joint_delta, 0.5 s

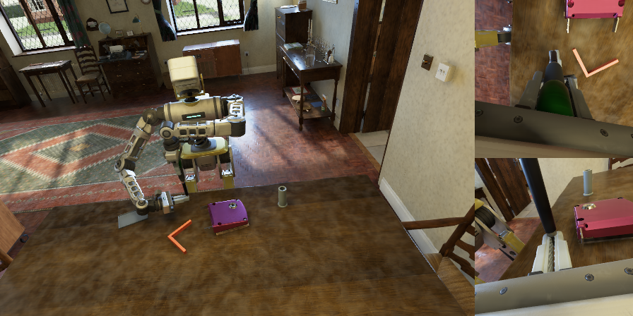R joints 29 41 -50 80 -48 77 -101, 370 -90 104, -28 94 -17, 96 29 0, 5. L joints 96 -1 -83 89 -85 97 -5, 367 -86 279, 0 0 -100, 100 -8 0, 34. Torso joints 424. Base. Camera 1372 162 987, -82 2 -57, 10 99 -11

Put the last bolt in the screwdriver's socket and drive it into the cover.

R500502502505503500503495 L498501499501499497500490 B500500500
